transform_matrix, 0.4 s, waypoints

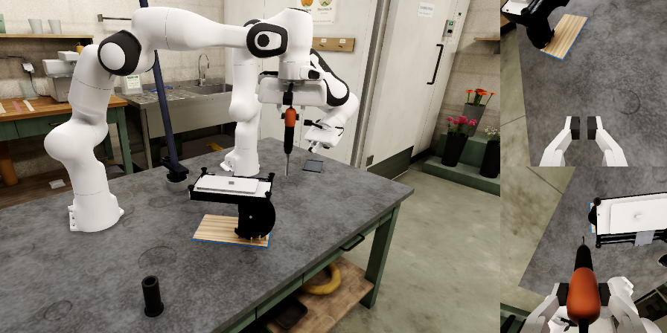R 545 124 428, 1 -1 -100, -82 -57 0, 34. L 425 415 215, -11 -72 -69, -91 35 -22, 8. Camera 1132 -550 649, -69 60 -41, 65 76 2
right matrix: 0.573 -0.820 0.010 0.545 -0.820 -0.573 -0.012 0.124 0.016 -0.001 -1.000 0.428; gripper: 0.034
left matrix: -0.400 -0.910 -0.107 0.425 -0.601 0.349 -0.719 0.415 0.692 -0.223 -0.687 0.215; gripper: 0.008

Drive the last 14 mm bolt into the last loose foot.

right matrix: 0.857 -0.515 0.028 0.564 -0.515 -0.857 -0.014 0.051 0.031 -0.002 -1.000 0.447; gripper: 0.000
left matrix: -0.638 -0.758 -0.134 0.427 -0.664 0.630 -0.402 0.454 0.390 -0.167 -0.906 0.256; gripper: 0.009
